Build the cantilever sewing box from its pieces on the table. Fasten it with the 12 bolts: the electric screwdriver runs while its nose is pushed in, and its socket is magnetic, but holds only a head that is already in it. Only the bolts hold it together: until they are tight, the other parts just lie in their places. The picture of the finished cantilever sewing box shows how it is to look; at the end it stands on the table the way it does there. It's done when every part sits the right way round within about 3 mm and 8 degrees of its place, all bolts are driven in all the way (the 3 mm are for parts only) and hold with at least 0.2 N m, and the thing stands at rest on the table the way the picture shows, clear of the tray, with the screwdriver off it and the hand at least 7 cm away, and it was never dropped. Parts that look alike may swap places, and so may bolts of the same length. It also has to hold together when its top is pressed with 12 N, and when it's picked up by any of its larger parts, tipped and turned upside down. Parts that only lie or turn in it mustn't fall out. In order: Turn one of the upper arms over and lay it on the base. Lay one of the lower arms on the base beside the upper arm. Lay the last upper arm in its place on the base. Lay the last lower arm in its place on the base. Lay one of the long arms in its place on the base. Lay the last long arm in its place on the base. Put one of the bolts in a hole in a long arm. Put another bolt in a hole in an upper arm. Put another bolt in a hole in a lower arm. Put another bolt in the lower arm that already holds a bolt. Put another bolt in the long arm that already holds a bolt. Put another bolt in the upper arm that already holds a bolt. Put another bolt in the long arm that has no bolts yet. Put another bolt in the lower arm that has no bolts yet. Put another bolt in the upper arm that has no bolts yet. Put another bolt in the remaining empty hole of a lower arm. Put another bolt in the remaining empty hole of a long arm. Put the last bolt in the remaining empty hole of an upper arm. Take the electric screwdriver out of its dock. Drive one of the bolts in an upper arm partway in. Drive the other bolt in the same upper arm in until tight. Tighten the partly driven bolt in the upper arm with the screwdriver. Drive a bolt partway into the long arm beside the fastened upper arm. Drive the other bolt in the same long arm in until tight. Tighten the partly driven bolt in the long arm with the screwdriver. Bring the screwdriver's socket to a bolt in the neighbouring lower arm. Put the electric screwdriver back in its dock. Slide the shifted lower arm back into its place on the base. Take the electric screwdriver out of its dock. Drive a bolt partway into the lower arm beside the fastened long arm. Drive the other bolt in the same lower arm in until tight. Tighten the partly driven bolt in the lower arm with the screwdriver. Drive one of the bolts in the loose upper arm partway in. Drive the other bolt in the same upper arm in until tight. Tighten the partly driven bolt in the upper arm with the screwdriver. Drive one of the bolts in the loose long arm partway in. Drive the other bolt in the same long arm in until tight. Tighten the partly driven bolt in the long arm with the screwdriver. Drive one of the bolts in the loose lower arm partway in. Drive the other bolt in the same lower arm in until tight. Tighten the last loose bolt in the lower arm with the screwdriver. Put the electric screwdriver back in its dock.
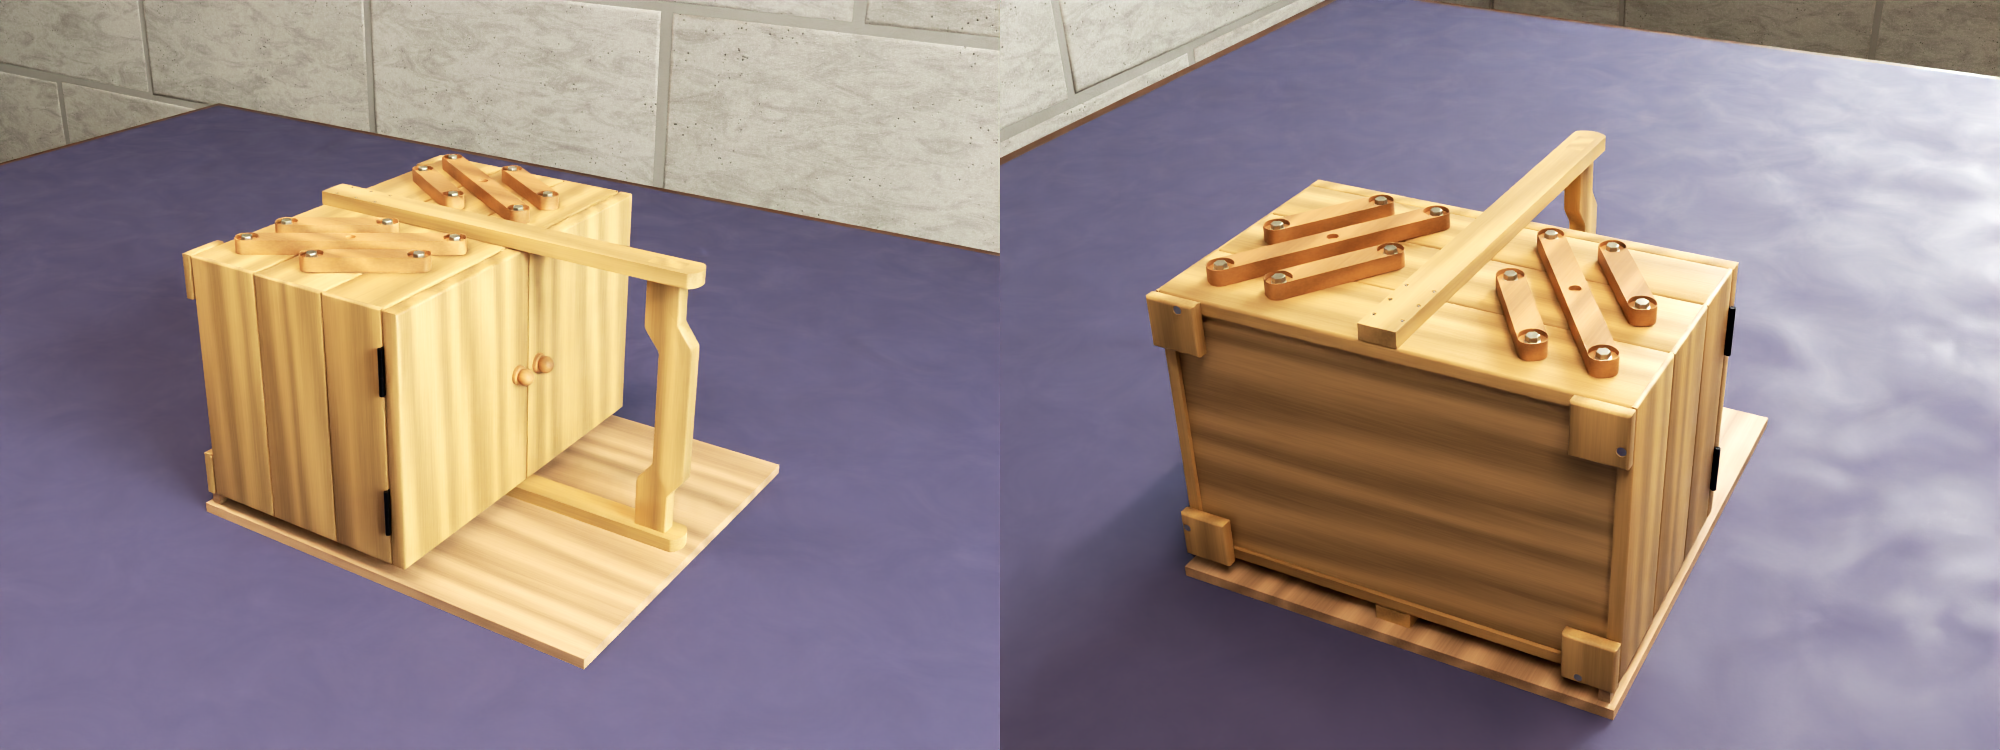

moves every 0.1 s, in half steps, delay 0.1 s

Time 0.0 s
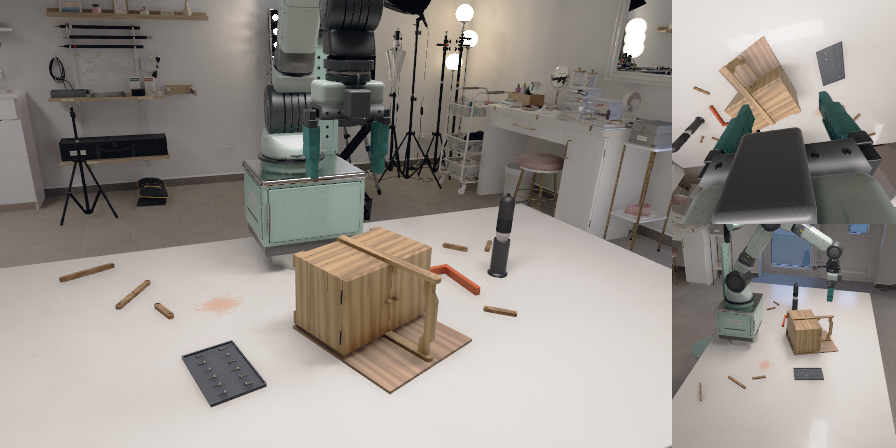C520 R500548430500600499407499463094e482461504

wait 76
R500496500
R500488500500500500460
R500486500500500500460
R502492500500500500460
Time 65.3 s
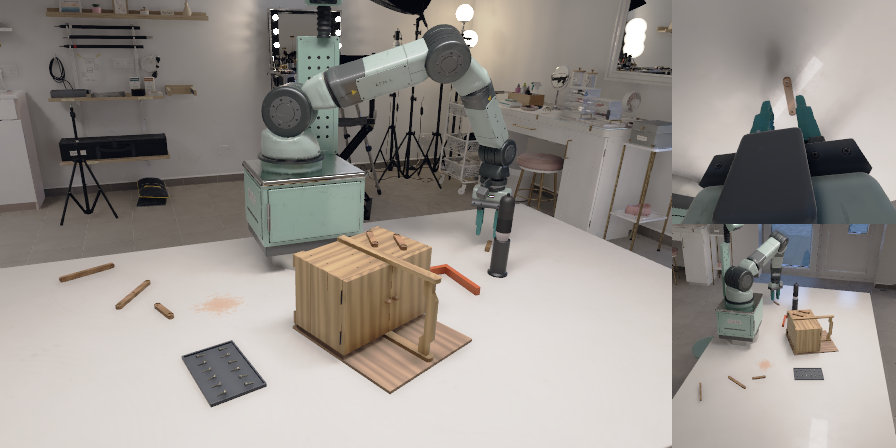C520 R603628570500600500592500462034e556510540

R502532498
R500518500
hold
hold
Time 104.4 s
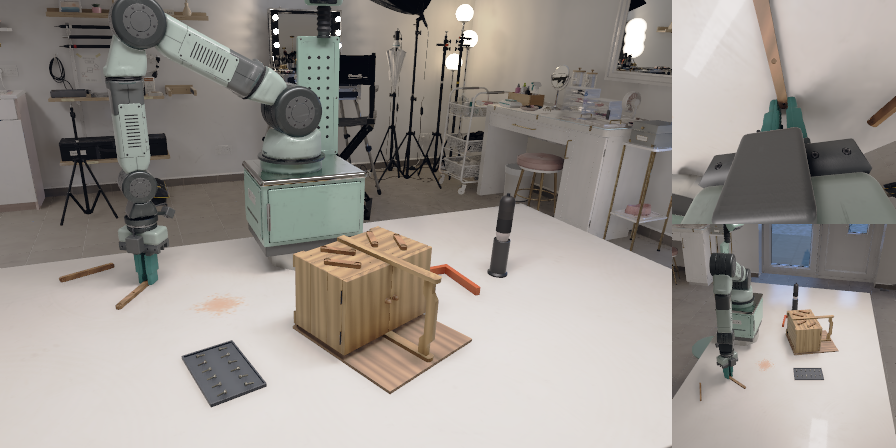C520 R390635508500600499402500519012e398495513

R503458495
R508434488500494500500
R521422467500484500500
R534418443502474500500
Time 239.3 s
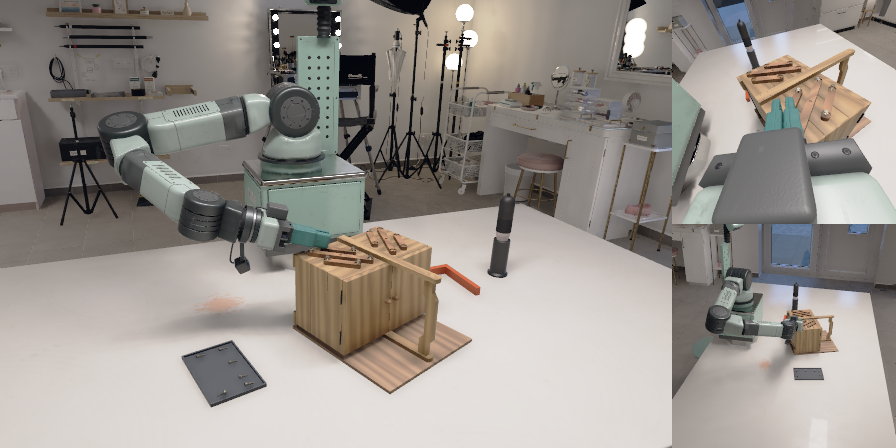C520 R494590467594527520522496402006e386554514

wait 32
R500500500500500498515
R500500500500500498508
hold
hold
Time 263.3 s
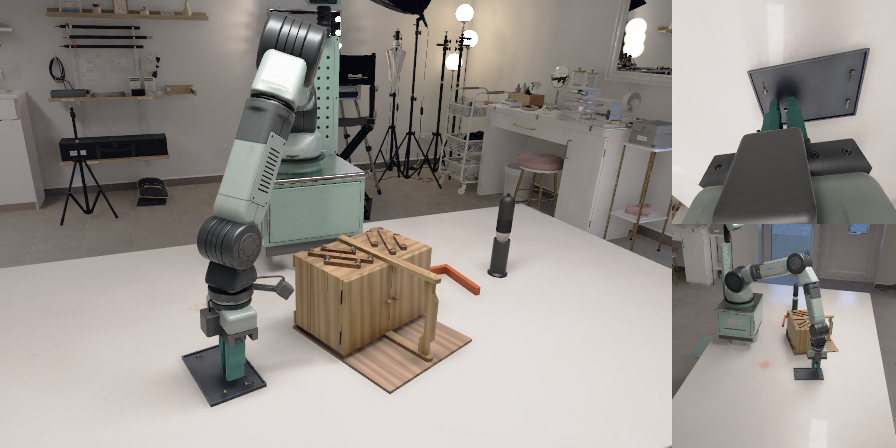C520 R456632421497600497445500584012e478506463

R502512500
R502508498
R500506500
R500504500
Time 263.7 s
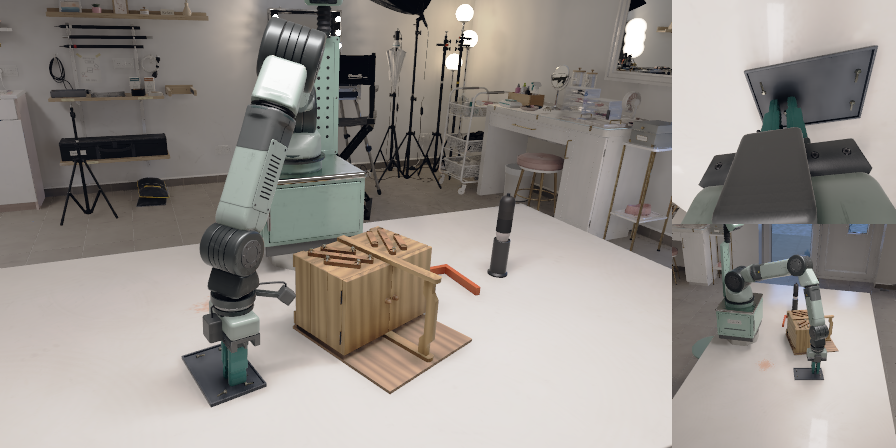C520 R456635421497600497445500583012e478508463

R500504500
hold
R500502500500500500488
hold
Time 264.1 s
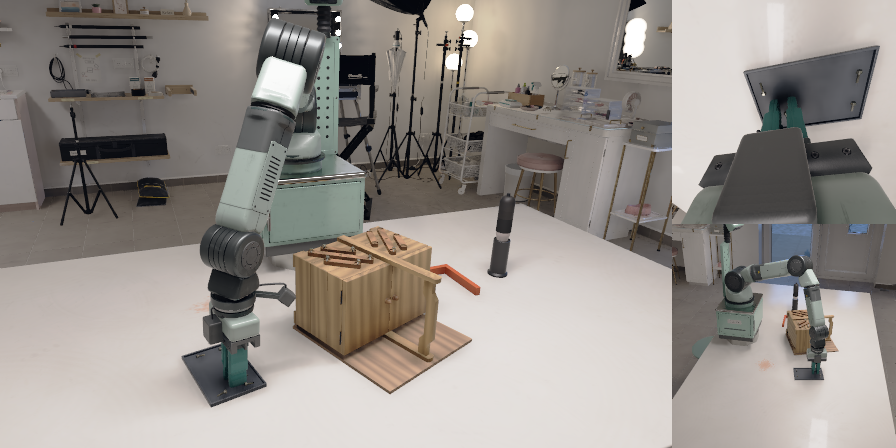C520 R456635421497600497445500583012e478508463

hold
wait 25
R500498500
R500492500
R502474500
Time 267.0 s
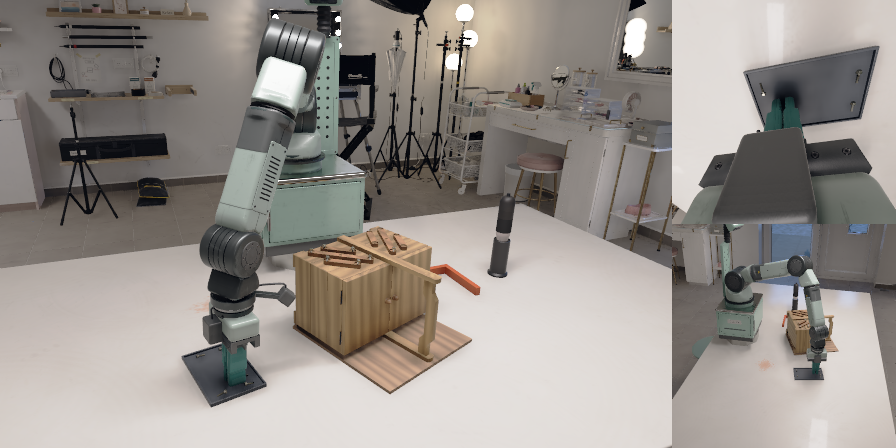C520 R456635421497600498445500583006e478508463

R504450499498500502500
R516430500495500507500
R535422502492500512500
R557418506490500519500
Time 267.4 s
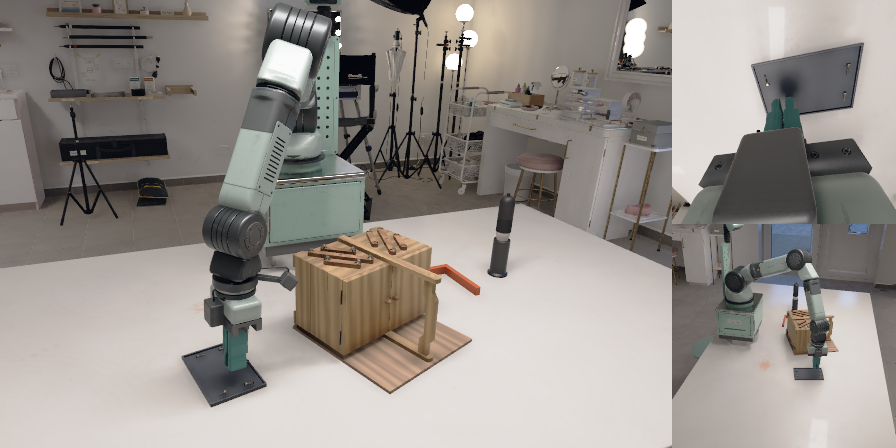C520 R458626421495600496445501583006e481501466

R569418513485500524500
R575414524482500529500
R571414531482500531500
R562414539482502529500
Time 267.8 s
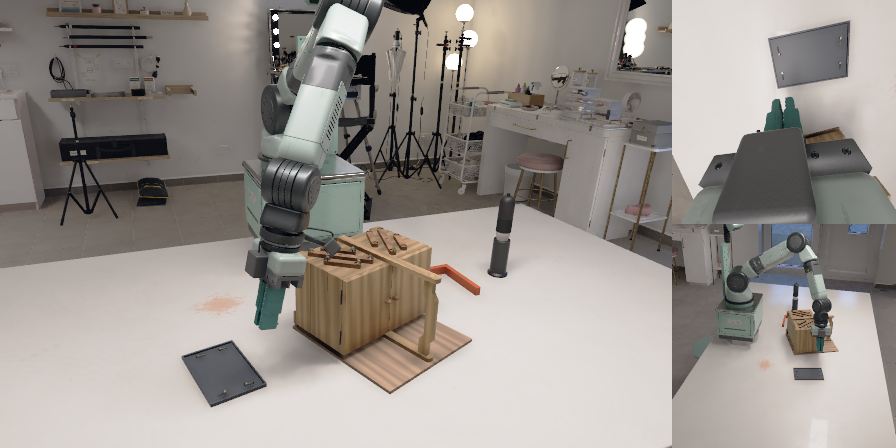C520 R471608424479597485445501583006e505489481

R556414551482506529500
R555418563485508526500
R558426575490508519500
R561444589494508512500
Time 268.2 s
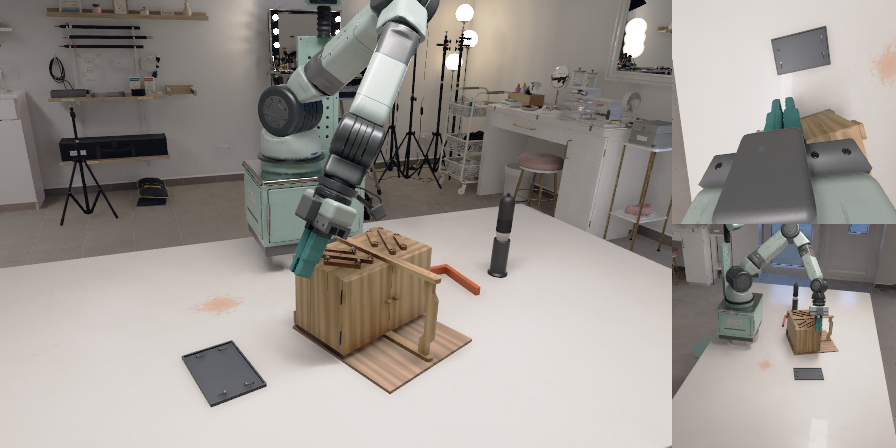C520 R484589435460588474447501585006e530485507

R566466602497508507500
R560490601501508504500
R552506597502508502500
R535516572
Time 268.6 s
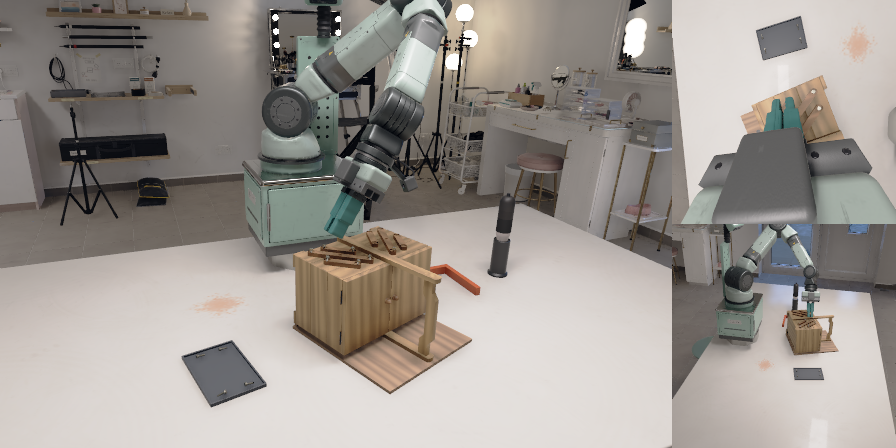C520 R497581455454585474452501588006e540483534

R519520547
R507514521500502500500
hold
R500502500
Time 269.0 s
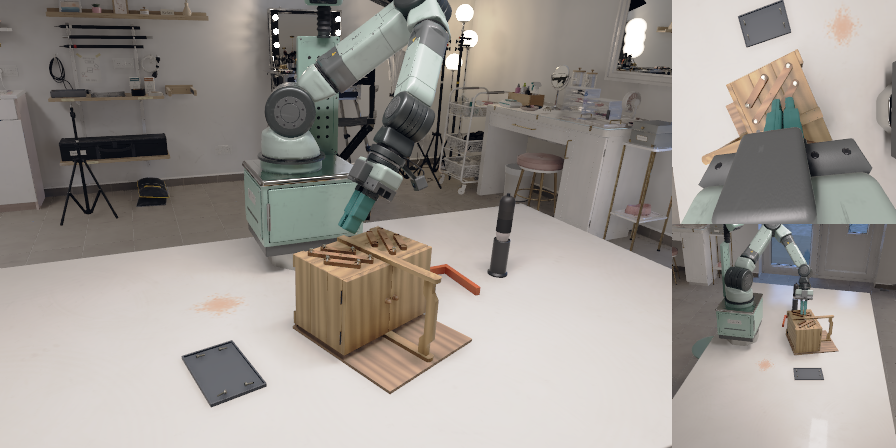C520 R502585466453585475454500589006e543485544

hold
hold
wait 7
R502500502498500502500
R507498503496500509500
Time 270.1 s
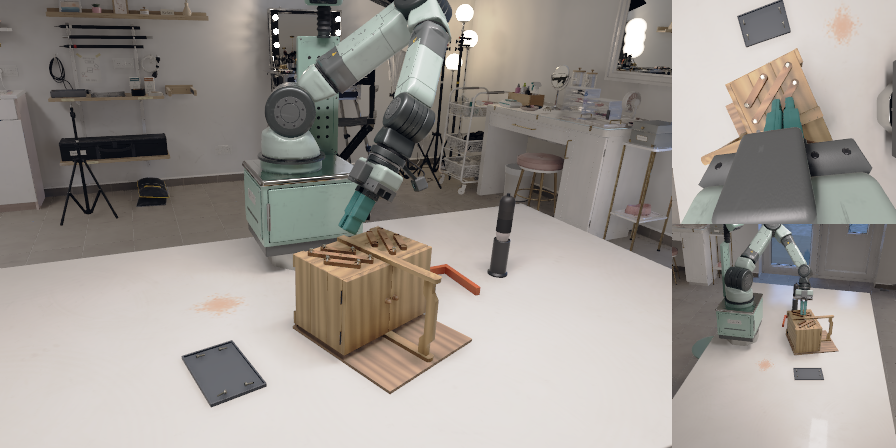C520 R502585466453585476454500589006e543485543

R516500509489500525500
R528500514479500544500
R537504520472500558500e568670612
R544508523468500567500
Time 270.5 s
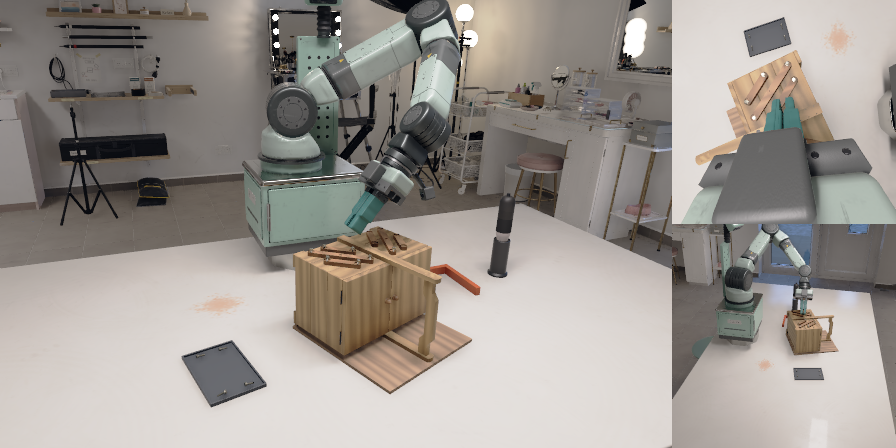C520 R506585468439573469454500589006e552500555

R540510522466500567500e527696582
R533512517467498565500
R519510510476500548500
R507508505486500530500
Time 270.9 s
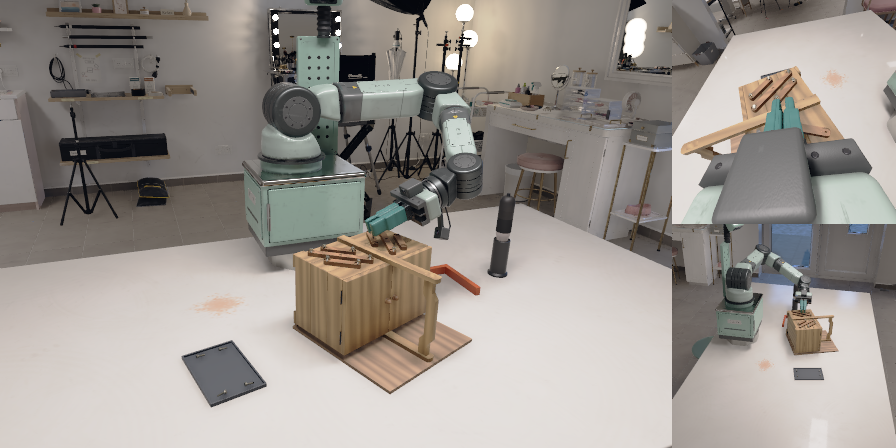C520 R514586472415528456454499589006e558539573

R502504502495500513500
R500504500
hold
hold
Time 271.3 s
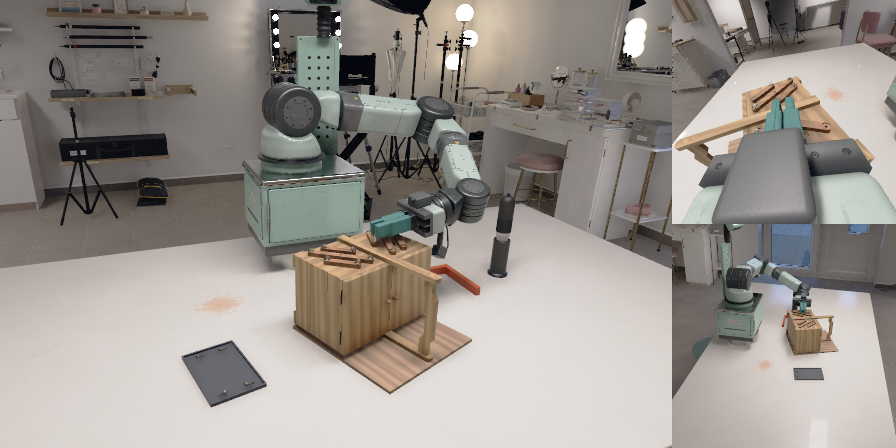C520 R516587473412512455454499589006e557551575

hold
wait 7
R500502500
R500504500
R500506500
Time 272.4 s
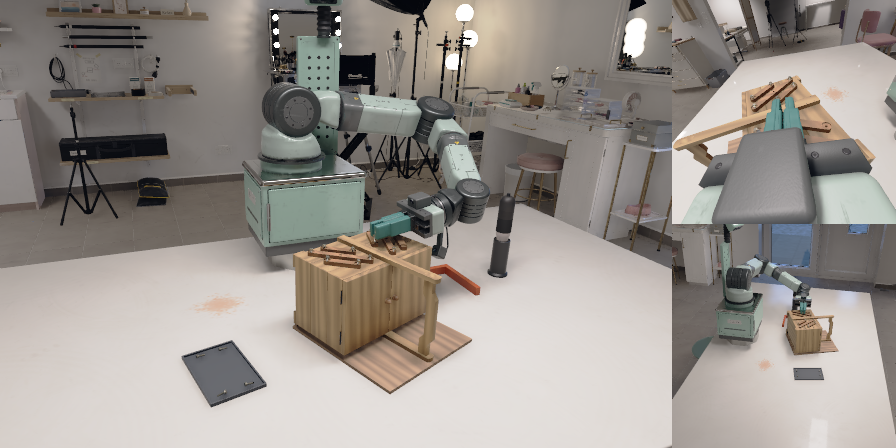C520 R515588473412513455454498589006e558551574

R500506500
R500504500
R500504500
R500506500
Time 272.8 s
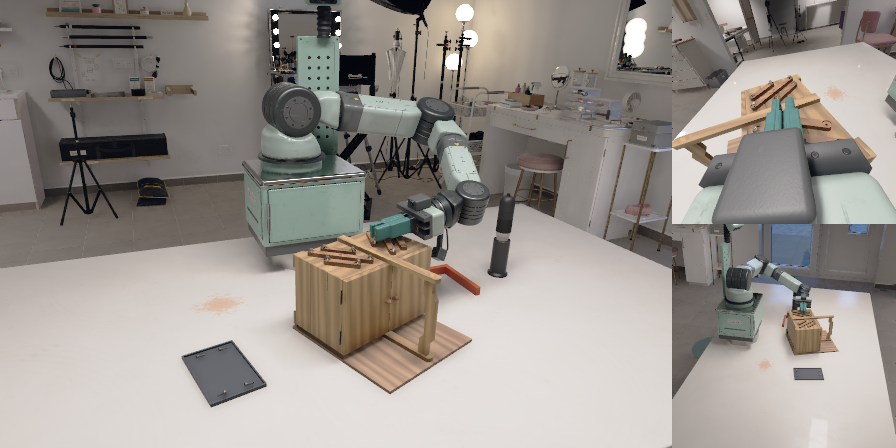C520 R515588473412512455454499589006e558551574

R500500500500500500500
hold
hold
hold
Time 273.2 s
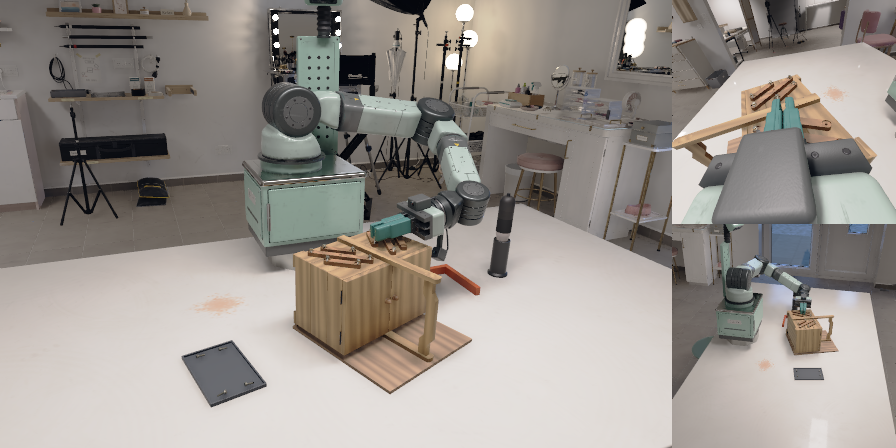C520 R516589473412512455454499589006e557551574

hold
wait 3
R500498500
R500496500
R500498500
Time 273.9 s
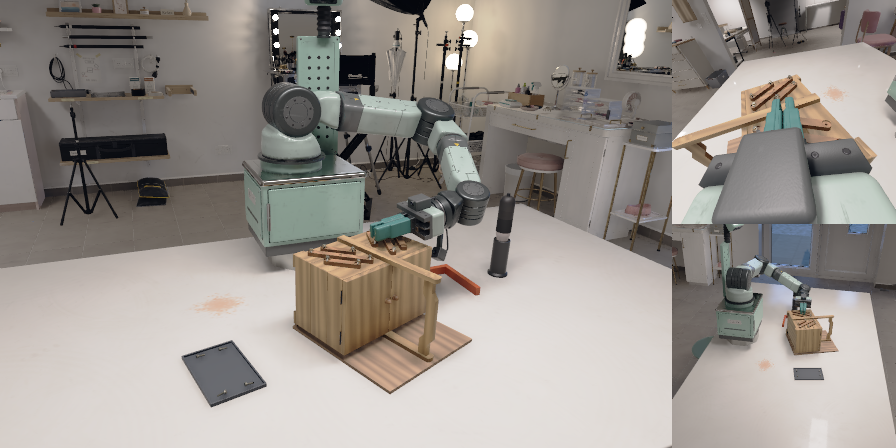C520 R515588473412512455454499589006e558551574

hold
R500504500
R498506500
R498506500
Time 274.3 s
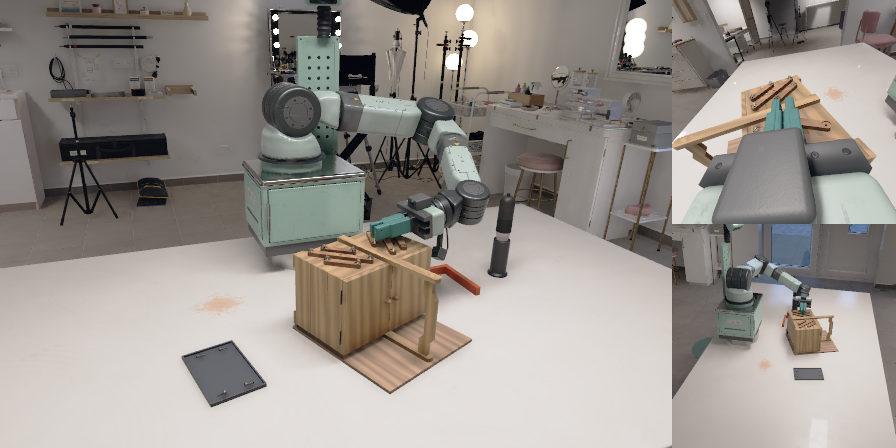C520 R515588473412512455454499589006e558551574

R500506500
R500500500
hold
hold
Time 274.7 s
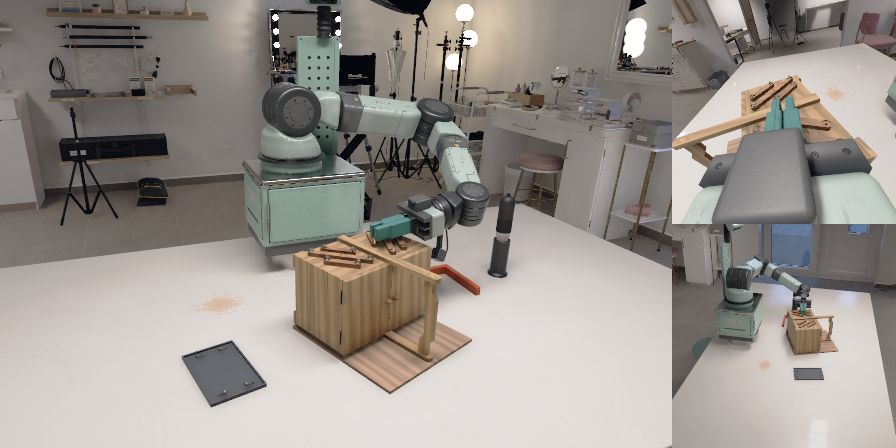C520 R515589473412512455454499589006e557552574

hold
hold
hold
hold
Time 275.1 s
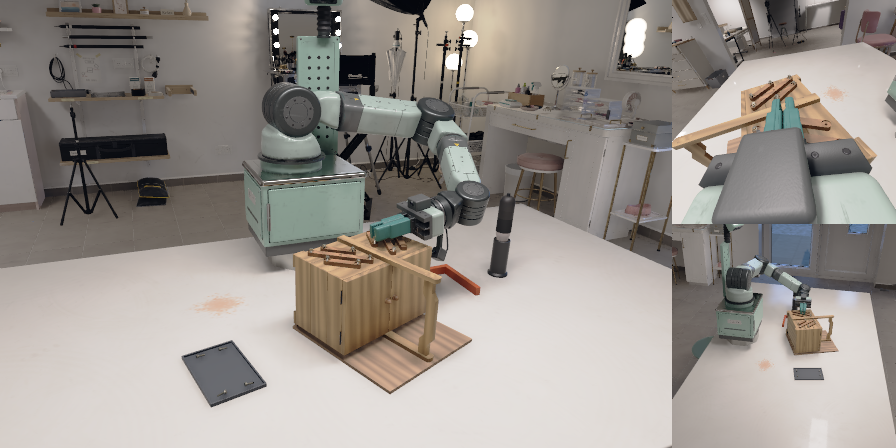C520 R515589473412512455454499589006e558551574

R500498500
R500496500
hold
R500500500
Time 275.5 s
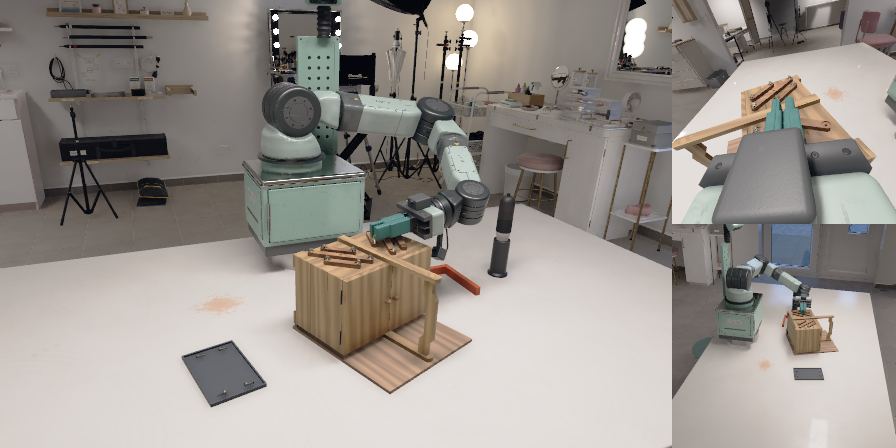C520 R515588473412512455454499589006e558551574

R500504500
R500506500
hold
R500504500
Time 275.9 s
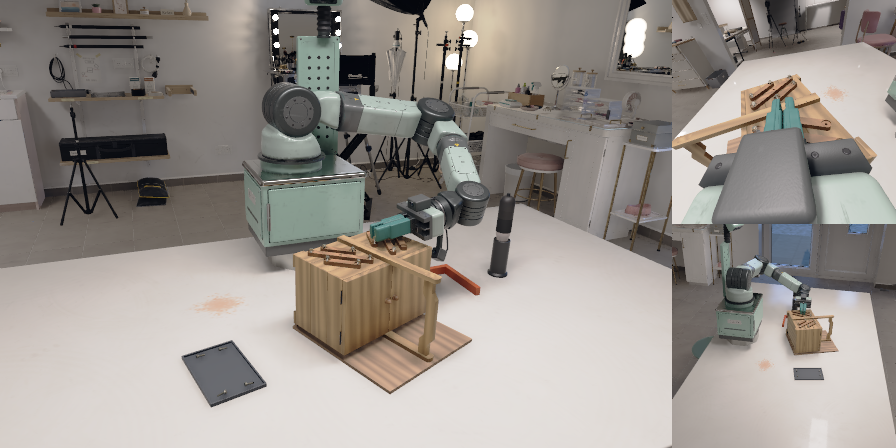C520 R515589473412512455454499589006e558552574

R500504500
R500504500
R500504500
hold
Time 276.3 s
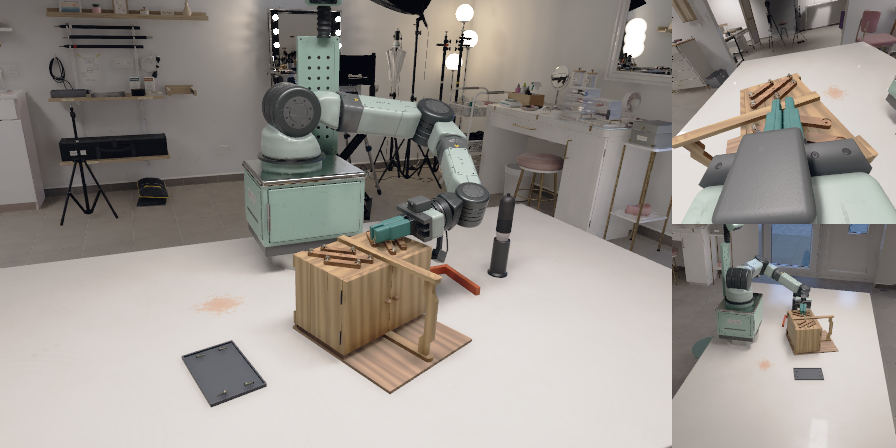C520 R515590473412512455454499589006e557552574

R498502500
R498502500
R500502500
hold
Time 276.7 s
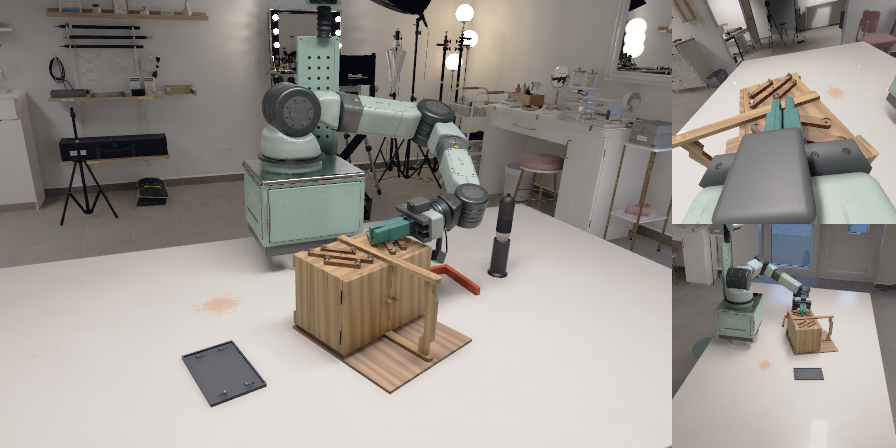C520 R515590473412512455454499589006e557552574

hold
hold
hold
hold
R502500500
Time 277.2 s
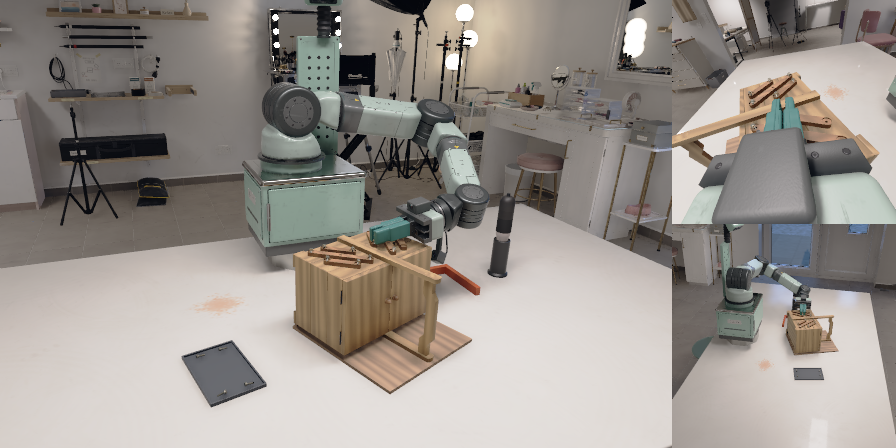C520 R515590473412512455454499589006e557552574

hold
hold
hold
hold
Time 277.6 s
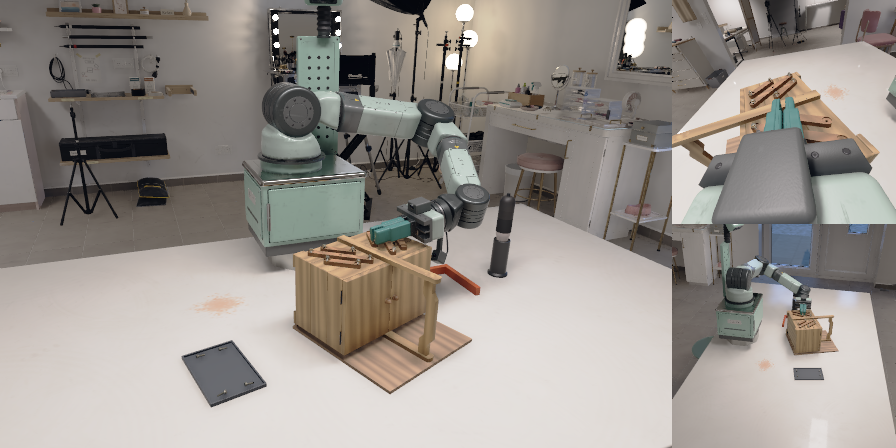C520 R516590473412512455454499589006e557552574

hold
hold
hold
hold
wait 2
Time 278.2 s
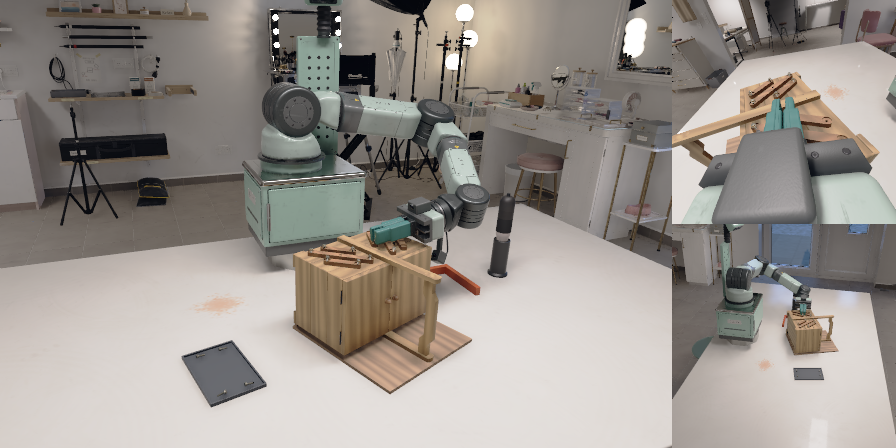C520 R516590473412512455454499589006e557552574

hold
hold
hold
hold
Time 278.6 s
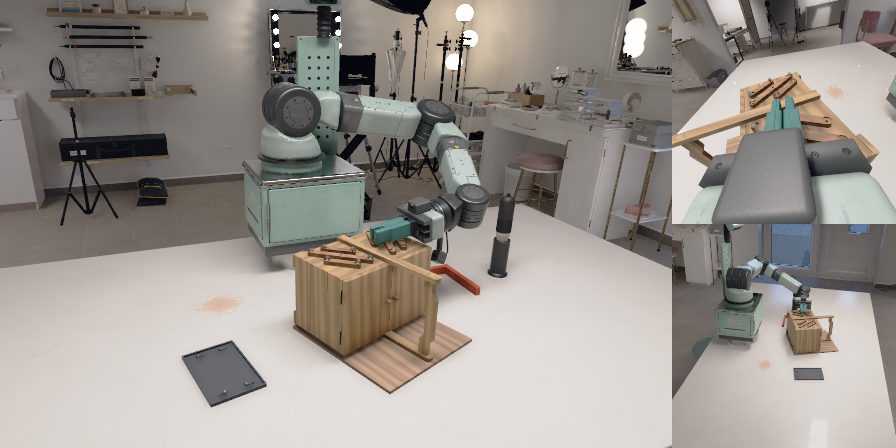C520 R516590473412512455454499589006e557552574

hold
hold
hold
hold
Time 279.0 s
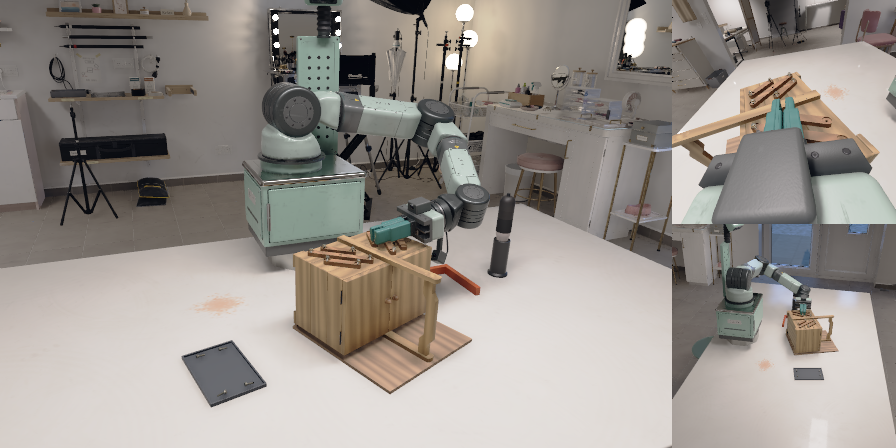C520 R516590473412512455454499589006e557552574

hold
hold
hold
hold
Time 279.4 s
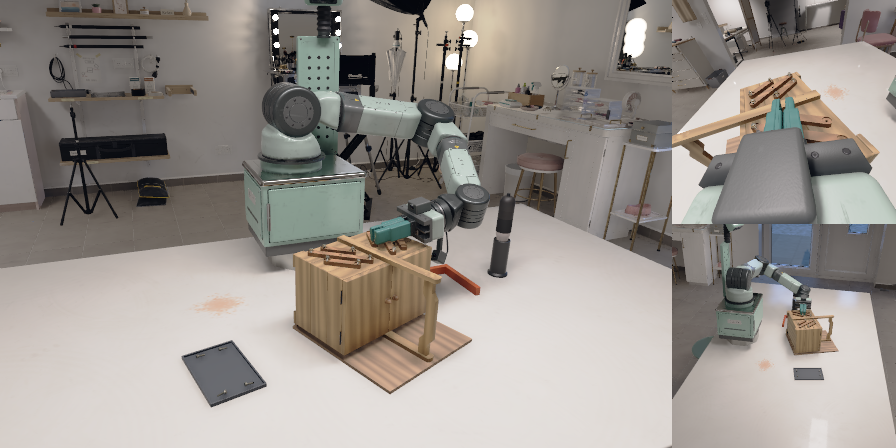C520 R516590473412512455454499589006e557552574

hold
hold
hold
hold
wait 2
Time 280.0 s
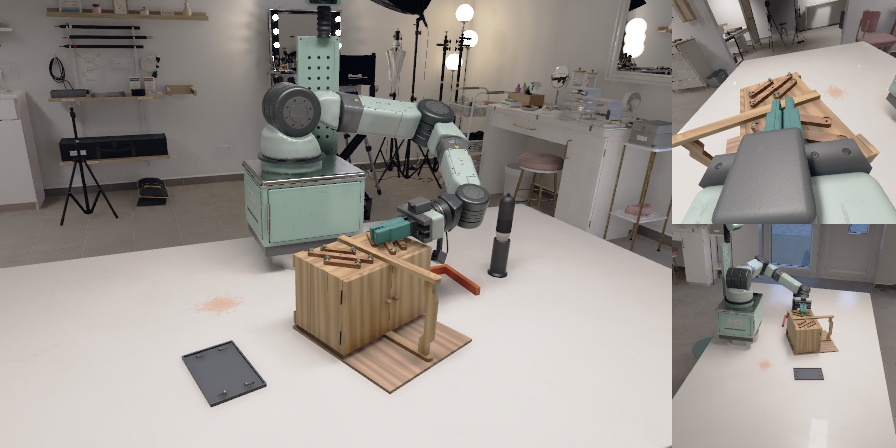C520 R516590473412512455454499589006e557552574

hold
hold
hold
hold
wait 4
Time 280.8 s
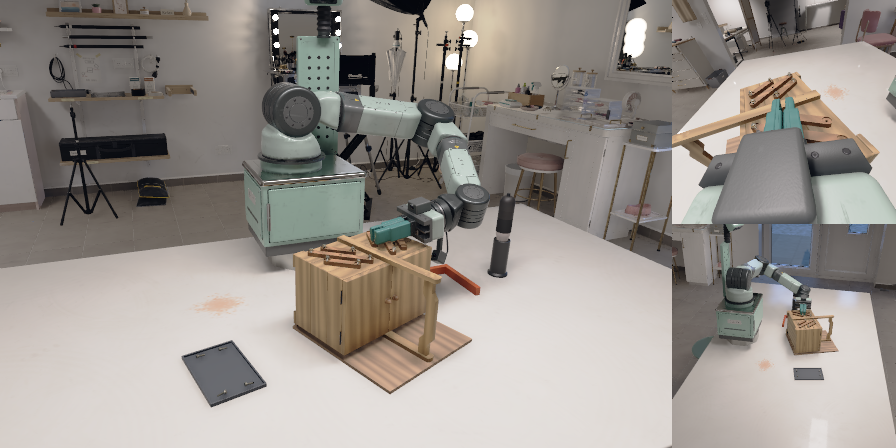C520 R516590473412512455454499589006e557552574

hold
hold
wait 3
R500500500500500498514
R500500500500500498508
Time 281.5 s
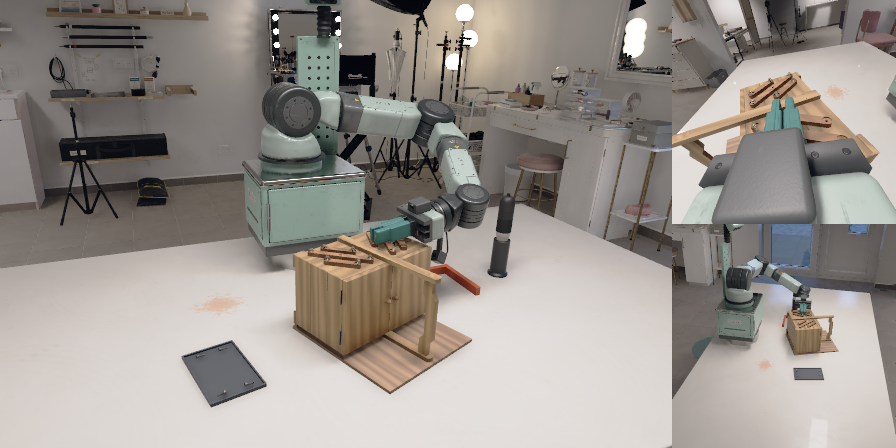C520 R516590473412512455454499589006e557552574

R500500502500500500500
hold
hold
hold
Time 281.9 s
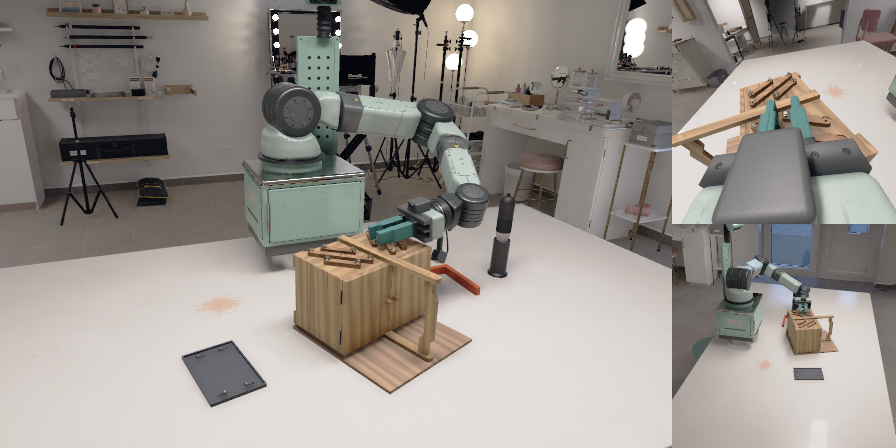C520 R516590473412513455454499589020e557552574

R500500498500500500504
hold
R500500500
R500494502
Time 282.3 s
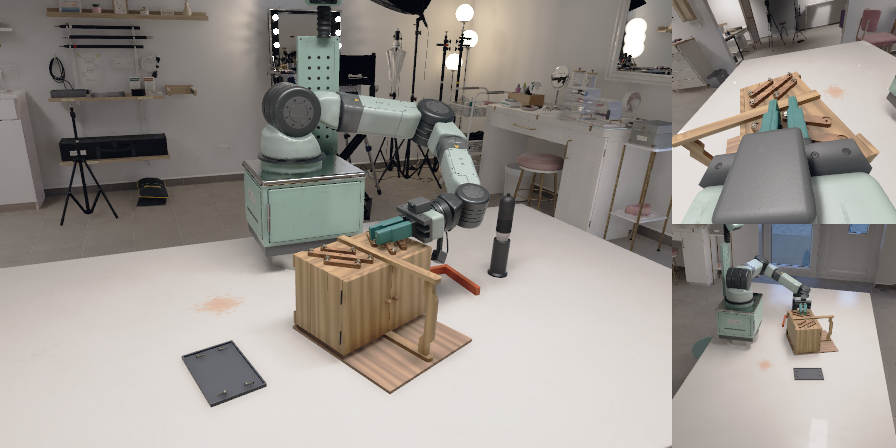C520 R516590473412513455454499589014e557552574

R500484500
R500466498
R498452492502500498500
R492450473506502490500
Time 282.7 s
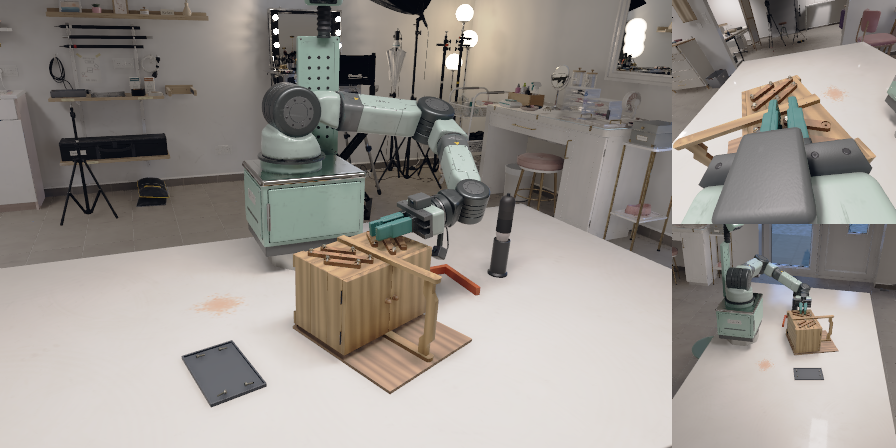C520 R515587473412513455454499589014e558550575

R482462449508502482503
R472482422512504473500
R463498400517506465500
R456508397518506461495
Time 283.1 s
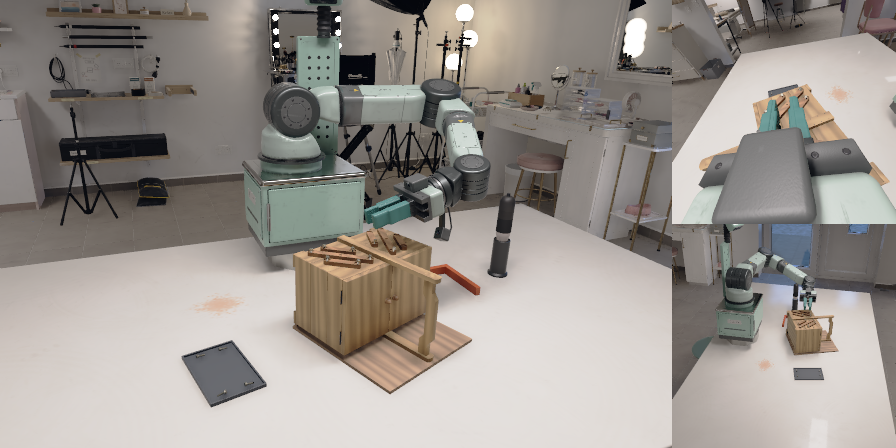C520 R511579460414530459457499590017e561532557

R449510401518506459500
R445520408518504459500
R439530409517504457500
R437550420517506455500
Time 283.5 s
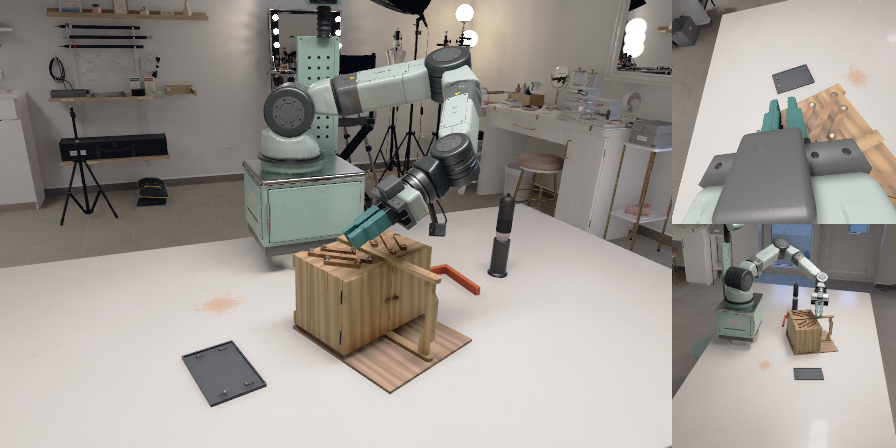C520 R501581441423555468460499592012e558517534

R439566430517506457500
R435574439515506458500
R430578446515506456500
R426578453515504456500
